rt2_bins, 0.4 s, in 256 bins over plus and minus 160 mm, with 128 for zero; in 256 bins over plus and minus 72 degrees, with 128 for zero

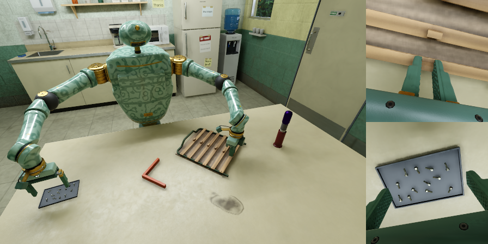R 600 -458 62, 0 0 -100, 9 -100 0, 110. L 599 391 37, -2 -2 -100, -66 75 0, 17. Base. Camera 1198 -11 692, -81 19 -55, 25 97 -3

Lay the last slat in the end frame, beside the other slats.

0 128 128 128 128 128 128 1 128 127 126 128 128 128 228 128 128 128
